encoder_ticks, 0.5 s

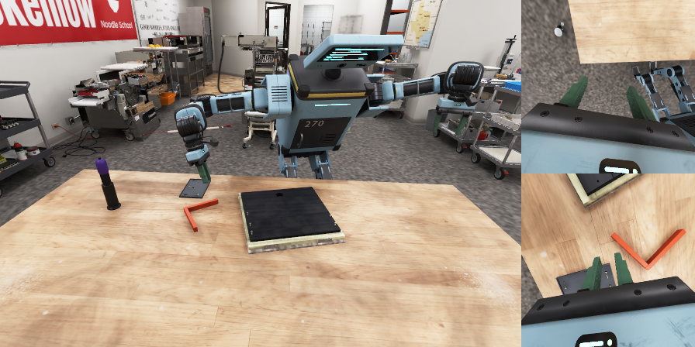R joints -34 75 66 101 -82 80 -78, 371 -580 91, 21 23 -95, 94 -30 14, 24. L joints 155 69 -105 112 -73 101 13, 440 371 257, 0 0 -100, -50 -86 0, 71. Torso joints 350. Base. Camera 1292 -552 594, -87 17 -47, 19 98 1
1658,2896,2804,3197,1112,2960,1161,24,3809,2835,857,3318,1220,3202,2191,71,350,0,0,2048

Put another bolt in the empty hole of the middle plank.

1707,2824,2736,2941,1342,3056,922,24,3809,2834,857,3317,1221,3202,2191,71,350,0,0,2048
